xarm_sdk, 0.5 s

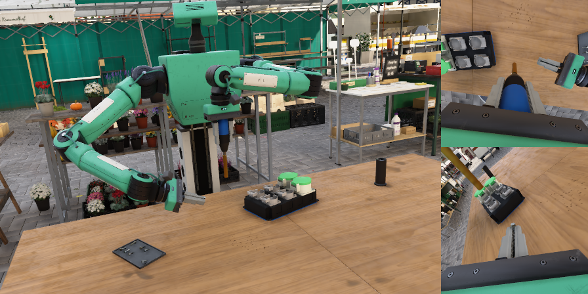R 544 -171 100, 8 92 -38, 90 -23 -38, 3. L 539 -72 296, -1 0 -100, 0 -100 0, 36. Base. Camera 1671 -445 600, -92 29 -27, 32 94 -7
right.set_servo_cartesian([544.4, -170.5, 100.0, -134.9, -57.7, 35.0])
right.set_gripper_position(21)
left.set_servo_cartesian([538.7, -72.2, 296.2, 179.9, 0.4, 0.0])
left.set_gripper_position(277)
base.move(0.0, 0.0, 0.0)

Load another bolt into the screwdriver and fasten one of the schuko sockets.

right.set_servo_cartesian([536.1, -118.8, 129.0, -177.9, -81.4, 82.9])
right.set_gripper_position(0)
left.set_servo_cartesian([537.8, -110.4, 289.4, 179.6, 0.2, 0.0])
left.set_gripper_position(0)
base.move(0.0, -0.1, 0.0)
